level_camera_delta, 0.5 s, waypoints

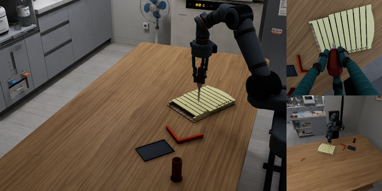R 271 764 1512, 1 100 1, 43 -2 90, 32. Base. Camera 945, -1 49 87, 100 2 0

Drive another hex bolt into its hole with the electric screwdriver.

R630501535500500499487 B500500500
